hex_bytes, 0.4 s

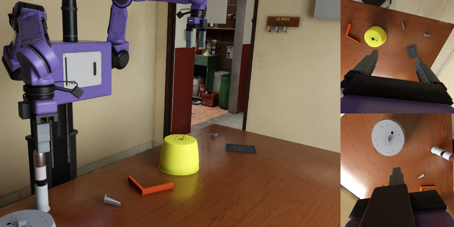R -296 303 780, 0 100 -1, -60 1 80, 0. L 121 96 1612, 0 100 0, 61 0 79, 94. Base. Camera 619, 1 26 97, 100 -4 0

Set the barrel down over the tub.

8307F97A97EE7E9800AE4800800800800800800000800800800
